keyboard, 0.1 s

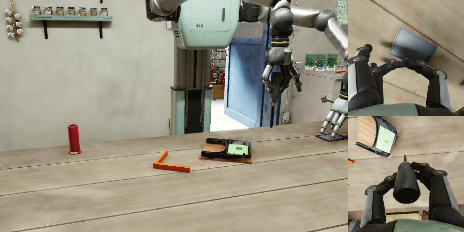R 367 181 1055, 2 100 2, 96 -2 28, 27, tips 0 -23 144, 23 18 146, 0 22 146, -23 78 145. L 719 403 1266, -12 98 12, 74 1 67, 0, tips 0 9 129, 23 -78 145, 0 -5 130, -23 -78 145. Base. Camera 1211, 0 26 97, 100 0 0

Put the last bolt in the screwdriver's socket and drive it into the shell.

R> x15 L> a9 r7 s4 k1 q3 j1
